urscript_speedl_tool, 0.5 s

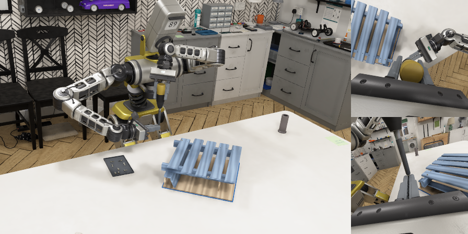R -27 791 1563, 83 8 55, 55 0 -84, 2. L -20 640 1561, -7 90 -42, -99 0 16, 36. Base. Camera 944, 3 42 90, 100 -7 0

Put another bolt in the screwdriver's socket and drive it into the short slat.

speedl(in_tool([0.000, 0.000, 0.000, 0.00, 0.00, 0.00]), a=5) # right
rq_move(254) # right
speedl(in_tool([-0.001, 0.001, 0.000, 0.01, -0.02, 0.00]), a=5) # left
rq_move(194) # left
set_base([0.000, 0.000, 0.000])
